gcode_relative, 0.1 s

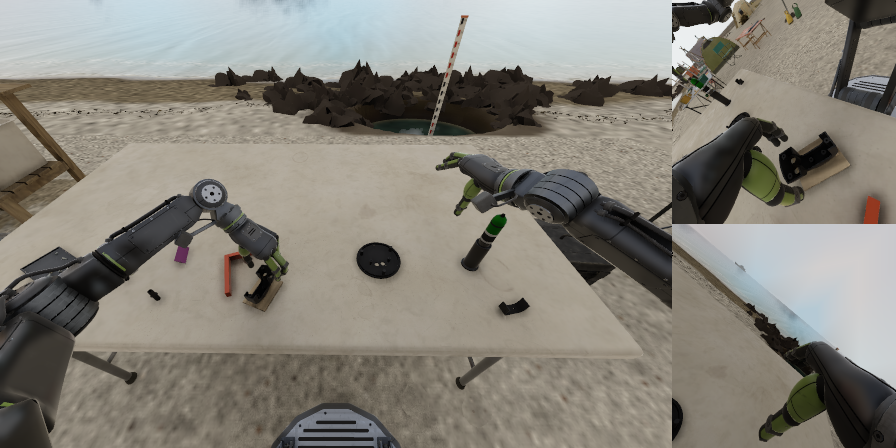R 562 -271 241, 48 13 -87, 84 22 50, 96, tips 15 -12 123, 21 106 124, 4 106 125, -13 107 122, -28 104 102. L 452 183 68, -1 0 -100, 37 93 0, 71, tips 15 -4 124, 24 -90 126, 6 -90 125, -10 -40 66, -22 -39 60. Base. Head 0 45. Camera 104 0 582, 71 0 -71, 0 -100 0

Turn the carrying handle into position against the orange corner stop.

T2 G91 G1 X-0.1 Y0.2 Z-4.0 A0.0 B-0.3 C0.0 S71.7
